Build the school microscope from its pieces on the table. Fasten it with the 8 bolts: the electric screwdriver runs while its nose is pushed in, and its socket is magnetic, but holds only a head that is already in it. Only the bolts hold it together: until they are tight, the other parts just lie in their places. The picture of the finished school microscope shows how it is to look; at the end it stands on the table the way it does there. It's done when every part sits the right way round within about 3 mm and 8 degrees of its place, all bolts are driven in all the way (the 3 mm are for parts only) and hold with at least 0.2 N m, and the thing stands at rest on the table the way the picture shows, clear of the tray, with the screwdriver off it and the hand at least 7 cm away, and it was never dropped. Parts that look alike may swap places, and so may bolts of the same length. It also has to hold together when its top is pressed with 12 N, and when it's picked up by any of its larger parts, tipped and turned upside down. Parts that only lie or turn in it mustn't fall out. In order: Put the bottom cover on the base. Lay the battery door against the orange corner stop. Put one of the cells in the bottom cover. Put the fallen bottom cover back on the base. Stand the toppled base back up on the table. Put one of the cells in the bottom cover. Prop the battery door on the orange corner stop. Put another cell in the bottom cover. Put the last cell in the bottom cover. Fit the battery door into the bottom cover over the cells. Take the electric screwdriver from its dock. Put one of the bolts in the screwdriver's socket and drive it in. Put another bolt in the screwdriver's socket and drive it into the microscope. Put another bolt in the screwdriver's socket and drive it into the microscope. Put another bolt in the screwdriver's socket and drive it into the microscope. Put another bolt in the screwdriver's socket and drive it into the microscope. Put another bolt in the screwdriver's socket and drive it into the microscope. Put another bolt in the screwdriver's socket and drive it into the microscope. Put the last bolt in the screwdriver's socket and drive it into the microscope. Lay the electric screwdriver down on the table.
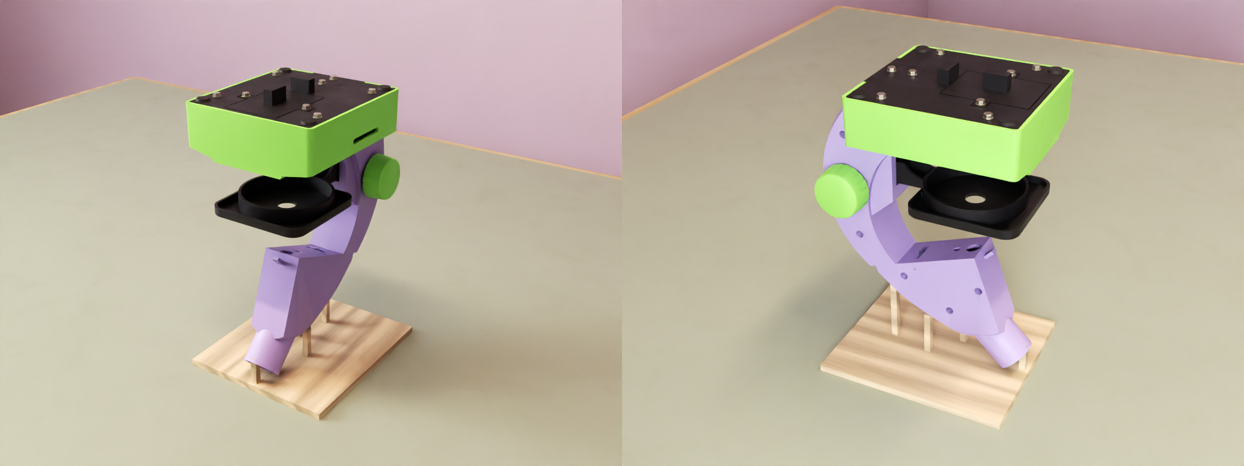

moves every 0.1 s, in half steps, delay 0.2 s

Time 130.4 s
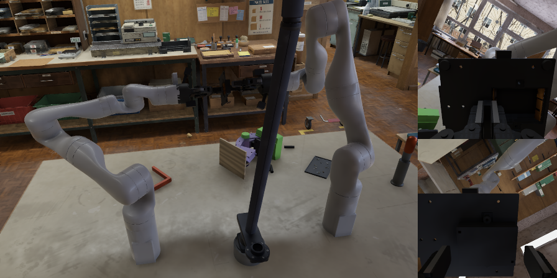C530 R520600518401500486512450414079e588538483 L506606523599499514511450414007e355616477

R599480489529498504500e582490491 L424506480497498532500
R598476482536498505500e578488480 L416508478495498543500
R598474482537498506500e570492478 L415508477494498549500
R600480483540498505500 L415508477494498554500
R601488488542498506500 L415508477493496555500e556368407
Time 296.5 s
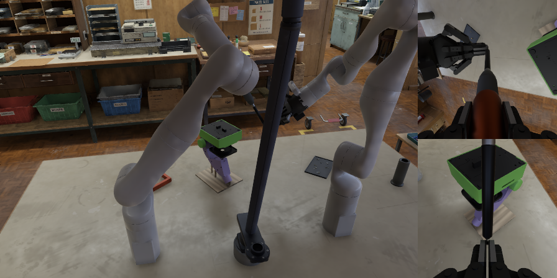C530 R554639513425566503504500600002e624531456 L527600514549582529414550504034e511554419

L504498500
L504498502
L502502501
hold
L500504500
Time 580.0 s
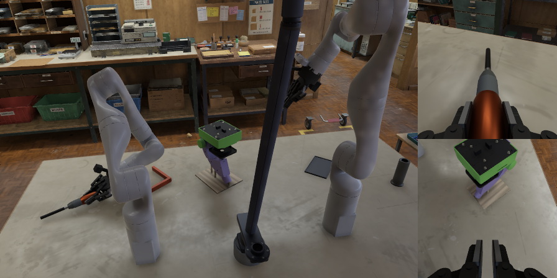C530 R569617512447585502504500600011e596529436 L375697478420542457452498588034e405593509

hold
L500502500499502502516
hold
hold
hold
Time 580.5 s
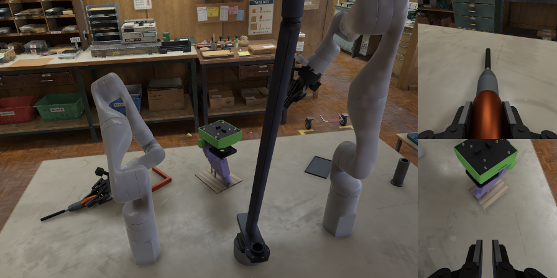C530 R569617512447585502504500600011e596529436 L375700478419540457453499588046e406597511

hold
hold
L500500500
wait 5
L500500500500500500510
L502492501
L504482502
L508462506
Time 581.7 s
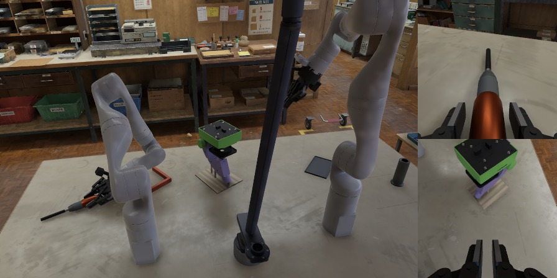C530 R569617512447585502504500600011e596529436 L375699478419540457453500588059e406596511

L514442508
L518432509
L518434509
L512448507e500458475
L510464503500498500500e490478481
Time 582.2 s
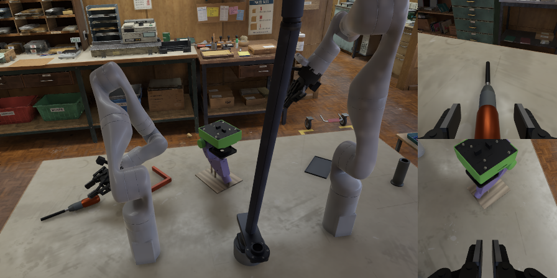C530 R569617512447585502504500600011e596529436 L379685480419540457453499588060e409582506

L503482499
L502492501
hold
hold
hold
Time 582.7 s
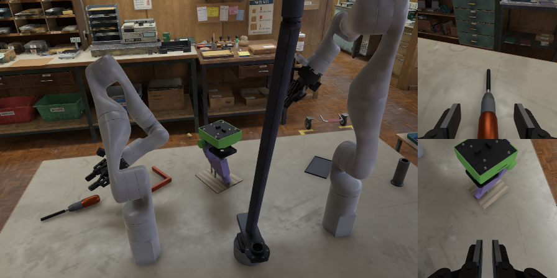C530 R569617512447585502504500600011e596529436 L380679480419540457452499588060e408579503

hold
hold
hold
hold
hold
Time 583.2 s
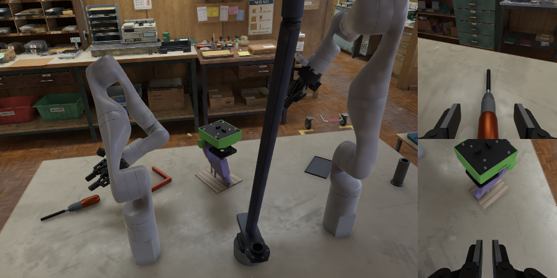C530 R569617512447585502504500600011e596529436 L380679480419540457452499588060e408579503

hold
hold
hold
hold
hold
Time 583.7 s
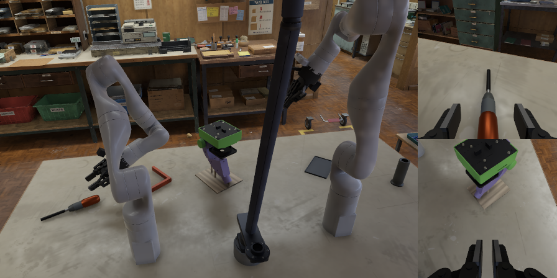C530 R569617512447585502504500600011e596529436 L380679480419540457452499588060e408579503

done
